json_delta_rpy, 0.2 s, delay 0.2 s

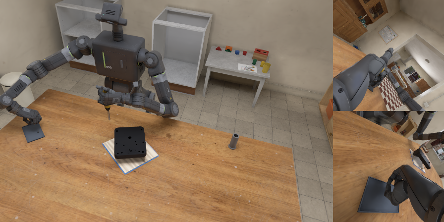R 461 -360 40, 7 8 -99, -58 81 2, 0, tips 18 40 106, 20 50 108, 7 45 63, -10 43 56, -22 42 51. L 378 38 356, -27 -95 16, -96 25 -10, 0, tips 67 -94 79, 21 -34 67, 6 -30 60, -11 -26 55, -29 -43 71. Base. Camera 1317 625 1126, -75 -17 -65, -27 96 7

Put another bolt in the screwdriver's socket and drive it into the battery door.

{"right": {"position": {"x": -6.1, "y": 32.5, "z": 14.4}, "rotation": {"roll": 8.6, "pitch": -7.3, "yaw": 3.3}, "thumb": {"thumb_x": -0.9, "thumb_y": -5.2, "thumb_z": 4.6}, "index": {"index_x": -1.7, "index_y": 5.6, "index_z": 5.8}, "ring": {"ring_x": 0.1, "ring_y": -0.1, "ring_z": 1.2}, "little": {"little_x": 0.7, "little_y": 0.0, "little_z": 1.0}}, "left": {"position": {"x": 12.8, "y": -40.9, "z": 7.2}, "rotation": {"roll": -0.6, "pitch": 2.4, "yaw": 1.2}, "grip": 0.01}}
